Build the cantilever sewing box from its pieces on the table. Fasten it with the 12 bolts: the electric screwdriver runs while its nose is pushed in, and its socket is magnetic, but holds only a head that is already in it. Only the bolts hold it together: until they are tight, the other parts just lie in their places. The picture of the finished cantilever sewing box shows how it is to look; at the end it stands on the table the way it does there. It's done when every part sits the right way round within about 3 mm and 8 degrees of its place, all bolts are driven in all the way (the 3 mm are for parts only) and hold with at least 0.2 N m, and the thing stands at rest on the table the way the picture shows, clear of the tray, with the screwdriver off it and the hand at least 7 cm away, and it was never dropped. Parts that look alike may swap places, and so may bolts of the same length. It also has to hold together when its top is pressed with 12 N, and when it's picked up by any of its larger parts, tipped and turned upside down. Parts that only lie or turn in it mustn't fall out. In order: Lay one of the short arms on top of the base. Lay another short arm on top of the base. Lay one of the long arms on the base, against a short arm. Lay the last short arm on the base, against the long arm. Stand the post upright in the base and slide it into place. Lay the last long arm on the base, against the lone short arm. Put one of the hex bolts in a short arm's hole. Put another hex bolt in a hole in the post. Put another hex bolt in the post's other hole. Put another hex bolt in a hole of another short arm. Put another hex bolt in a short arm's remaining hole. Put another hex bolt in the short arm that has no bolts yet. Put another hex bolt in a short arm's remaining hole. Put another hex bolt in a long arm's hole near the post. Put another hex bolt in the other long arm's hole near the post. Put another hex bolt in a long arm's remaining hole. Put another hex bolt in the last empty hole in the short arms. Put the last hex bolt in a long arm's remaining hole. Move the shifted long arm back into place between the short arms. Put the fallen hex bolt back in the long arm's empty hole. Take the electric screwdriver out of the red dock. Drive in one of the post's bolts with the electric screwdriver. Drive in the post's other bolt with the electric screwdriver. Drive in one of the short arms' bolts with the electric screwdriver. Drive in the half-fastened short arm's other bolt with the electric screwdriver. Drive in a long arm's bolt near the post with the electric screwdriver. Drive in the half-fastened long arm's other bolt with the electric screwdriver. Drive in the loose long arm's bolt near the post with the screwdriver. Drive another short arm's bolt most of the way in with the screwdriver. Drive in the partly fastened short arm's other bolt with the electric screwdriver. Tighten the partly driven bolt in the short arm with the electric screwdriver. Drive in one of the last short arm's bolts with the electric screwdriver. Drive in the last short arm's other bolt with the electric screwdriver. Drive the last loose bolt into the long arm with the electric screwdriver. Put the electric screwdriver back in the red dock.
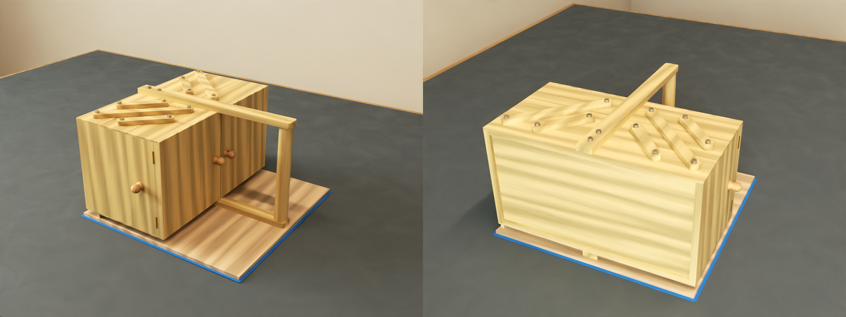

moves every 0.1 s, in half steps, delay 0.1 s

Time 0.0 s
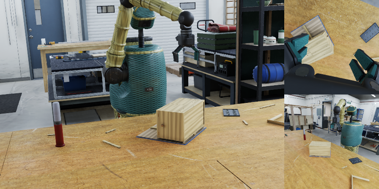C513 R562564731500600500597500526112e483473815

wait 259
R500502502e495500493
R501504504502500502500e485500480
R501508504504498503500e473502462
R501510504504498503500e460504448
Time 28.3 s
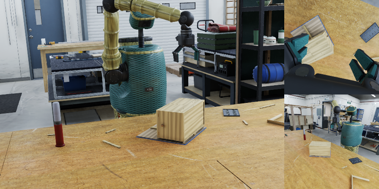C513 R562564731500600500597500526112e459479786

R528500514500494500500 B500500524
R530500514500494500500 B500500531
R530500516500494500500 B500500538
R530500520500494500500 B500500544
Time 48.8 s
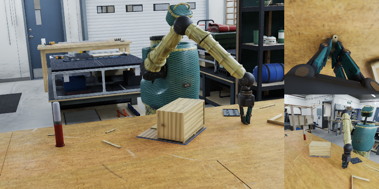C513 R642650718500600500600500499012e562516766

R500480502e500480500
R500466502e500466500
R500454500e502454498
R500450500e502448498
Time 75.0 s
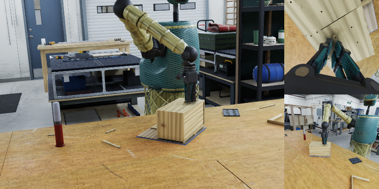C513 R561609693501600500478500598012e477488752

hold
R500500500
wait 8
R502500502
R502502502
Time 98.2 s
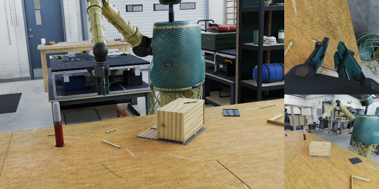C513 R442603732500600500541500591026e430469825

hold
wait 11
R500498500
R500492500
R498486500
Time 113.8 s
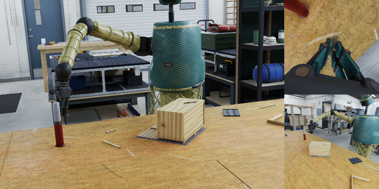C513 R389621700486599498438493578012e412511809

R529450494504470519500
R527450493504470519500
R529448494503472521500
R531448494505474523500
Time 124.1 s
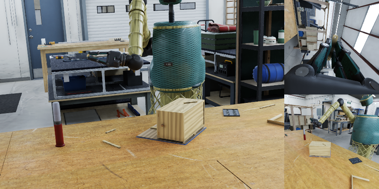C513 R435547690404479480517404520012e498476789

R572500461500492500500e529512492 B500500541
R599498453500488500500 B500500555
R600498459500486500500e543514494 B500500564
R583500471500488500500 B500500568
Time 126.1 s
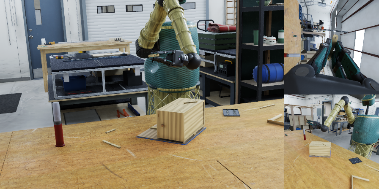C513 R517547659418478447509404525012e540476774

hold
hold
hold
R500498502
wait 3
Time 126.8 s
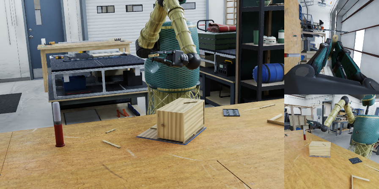C513 R517547659418478447509404525012e540476774

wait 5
R500496500
R500490500
R502486500500500498500
R502484502503500494500
R504486503507500491500
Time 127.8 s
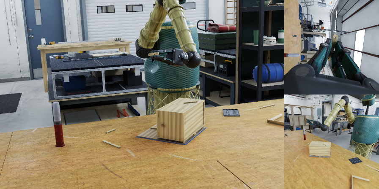C513 R517545659418479447508403525012e540475774

R508492503510500485500
R510502503513500479500e464476509
R510512503516500474500
R508522503518500470500
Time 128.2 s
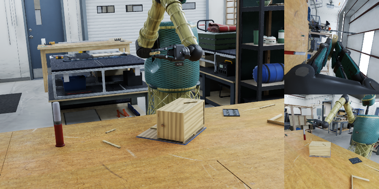C513 R518544660416494446496401517012e535471777

R512526504520500470500
R514526504520500468500e446488499
R512526504520500468500
R510528503520500468500
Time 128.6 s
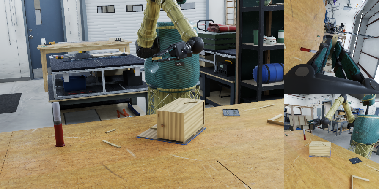C513 R521550660418520447474403503012e526467778

R514528504518500468500
R516528504518500468500e439502492
R515528506518500468500
R513530506520500468500
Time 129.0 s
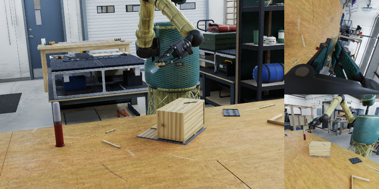C513 R524556661425546452453412490012e514466776

R515530506520500468500
R515532506518500468500
R515532508518502468500e440520484
R515534508518502468500
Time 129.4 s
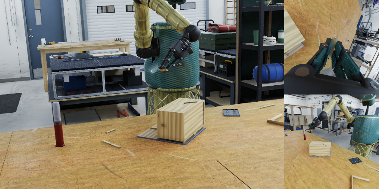C513 R527563663438568460434428479012e502469774

R517536506518502468500
R519540507518502468500
R521542509518502468500
R521544511518502468500e447542477
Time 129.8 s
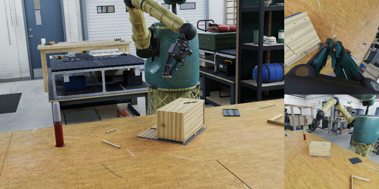C513 R531571664456585471419448471012e491474770

R523542509518504468500
R525548511518504470500
R526556514518504470500
R530562514518506472500
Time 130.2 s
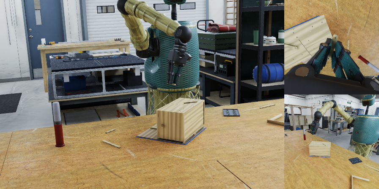C513 R536580667476596484410472468012e481483765

R533564512516508472500
R533568512513510476500e477558473
R531568512511508479500
R527564512508506487500
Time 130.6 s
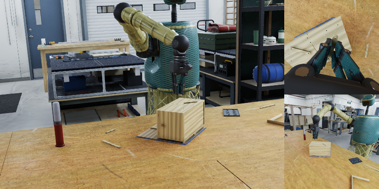C513 R543594669494600496404493472012e476494760

R521556509505506491500
R515544506
R506532503502502498500
R502520502
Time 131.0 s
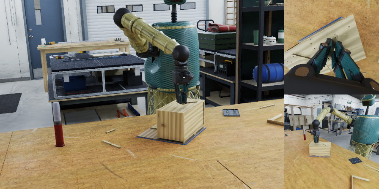C513 R547605671499600500403499475012e476502756

R500512500
hold
hold
hold
hold
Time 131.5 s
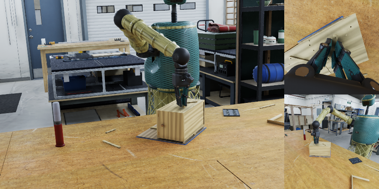C513 R547608671499600500403499475012e476503756

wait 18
R502502500
R502502498
R502504498
R502506498
R502506500
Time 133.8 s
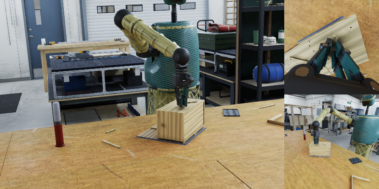C513 R547608670499600500403499475012e476504755

R500504500
R500504500
hold
hold
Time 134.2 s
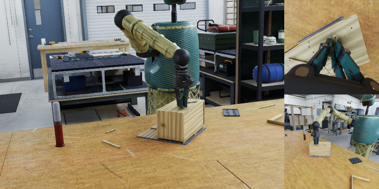C513 R547609670499600500403499475012e477504755

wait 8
R502502500
R502504500
R502506502
R500506502
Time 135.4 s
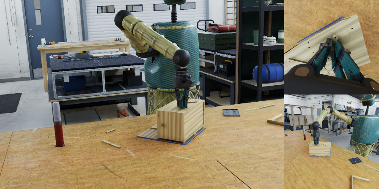C513 R547610670499600500403499475012e477505755

R500506502
hold
R498506500
hold
R498504498500500500500
R500506498
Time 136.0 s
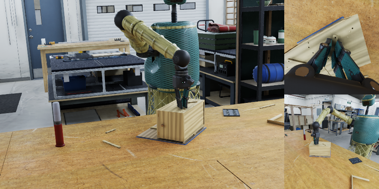C513 R547610670500600500403500475012e477505755

hold
R502504500
hold
R500506502
R499506504
R499504504
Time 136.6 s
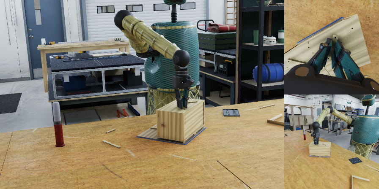C513 R547610670500600499403500475012e477505755

hold
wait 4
Re553452509
hold
hold
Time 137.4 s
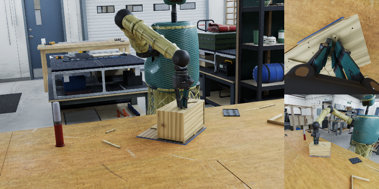C513 R547610670501600500403501475012e480501756

hold
hold
hold
hold
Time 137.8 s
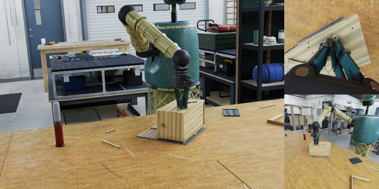C513 R547610670500600499403500475012e483498756

hold
hold
hold
hold
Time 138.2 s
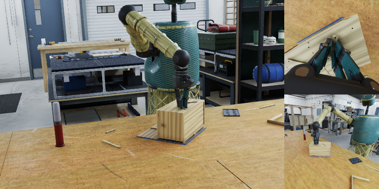C513 R547610670500600499403500475012e483498756

hold
R500504502
R500504500
R500502498
hold
R500502498
hold
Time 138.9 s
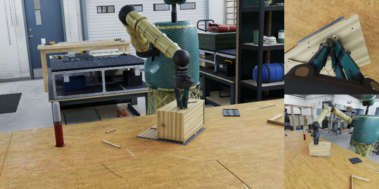C513 R547610670500600500403500475012e483498756

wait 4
Re514492502
hold
hold
hold
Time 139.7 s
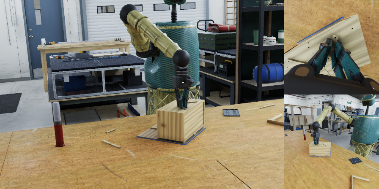C513 R547610670500600500403500475012e485497756

R500502498
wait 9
R501500496500500500514
R501500496500500500506
hold
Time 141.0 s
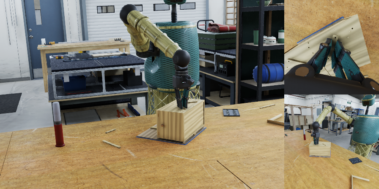C513 R547610670500600500403500475015e485497756

R500500502
R500496502
R500490502
R500482502
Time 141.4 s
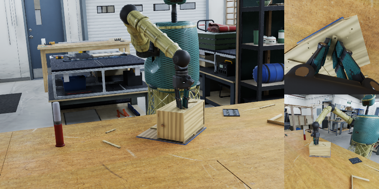C513 R547610670500600500403500475018e485497756

R502472502
R502466500
R502468500
R502478500500500500508
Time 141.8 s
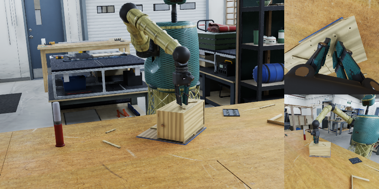C513 R547605670500600500403500475018e484495758

hold
hold
hold
R500500502
